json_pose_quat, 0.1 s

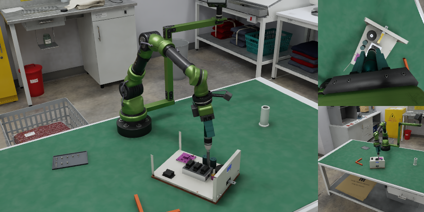R 488 97 211, 9 18 -98, 90 -44 0, 31. Camera 1417 -569 905, -79 40 -46, 47 88 -4
{"arm": {"position": [0.488, 0.097, 0.211], "rotation": [0.054, -0.843, -0.528, -0.085], "gripper": 0.031}}

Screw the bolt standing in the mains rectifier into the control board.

{"arm": {"rotation": [0.052, -0.844, -0.528, -0.082], "gripper": 0.000}}
